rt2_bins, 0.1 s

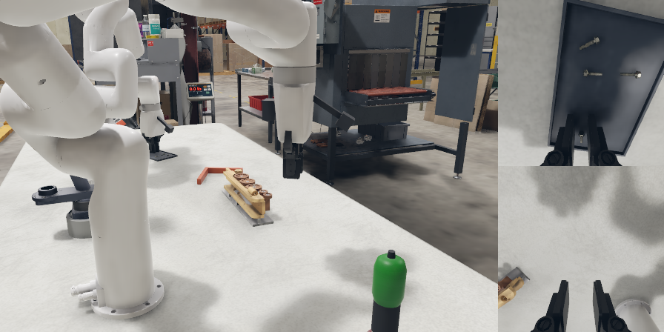R 379 -340 979, 1 0 -100, -60 -80 0, 26. L 256 674 790, 0 0 -100, -80 -60 0, 12. Camera 37 -1019 1201, 34 90 -29, 94 -35 -1

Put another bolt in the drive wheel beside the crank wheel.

0 128 128 128 128 128 128 181 128 127 126 128 128 128 221
